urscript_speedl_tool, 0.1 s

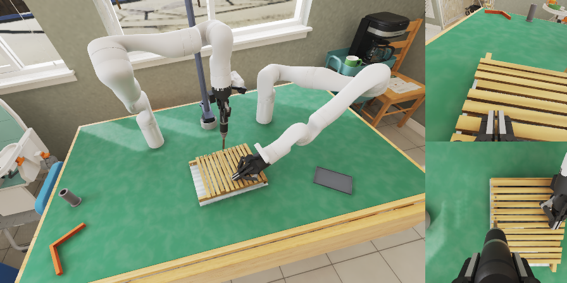R -4 514 641, 0 100 0, 28 0 -96, 36. L 39 726 475, -83 50 -25, -37 -15 92, 3. Camera 795, -7 72 69, 100 10 0

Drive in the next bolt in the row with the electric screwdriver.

speedl(in_tool([0.000, 0.000, 0.000, 0.00, 0.00, 0.00]), a=5) # right
rq_move(175) # right
speedl(in_tool([0.000, 0.000, 0.000, 0.00, 0.00, 0.00]), a=5) # left
rq_move(234) # left
